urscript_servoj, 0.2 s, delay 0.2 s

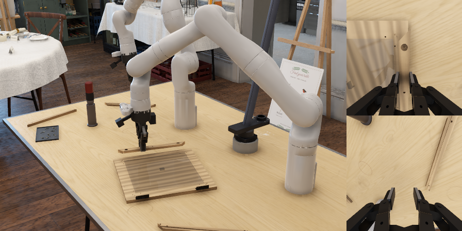R joints -78 21 -4 117 -3 55 38, 157 -606 146, 0 23 -97, -61 -77 -18, 40. L joints 63 51 10 73 -9 56 -32, 376 -168 63, 0 0 -100, -33 -94 0, 19. Camera 1166 1222 821, -52 -77 -37, -83 56 -2
servoj([-1.3628, 0.3637, -0.0773, 2.0424, -0.0483, 0.9569, 0.6688]) # right
rq_move(135) # right
servoj([1.0926, 0.8978, 0.1716, 1.2763, -0.1579, 0.9763, -0.5576]) # left
rq_move(198) # left

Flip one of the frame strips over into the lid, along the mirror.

servoj([-1.4117, 0.4641, -0.0292, 2.1109, 0.0088, 0.6107, 0.6392]) # right
servoj([1.0914, 0.8988, 0.1706, 1.2761, -0.1583, 0.9773, -0.5566]) # left
rq_move(255) # left
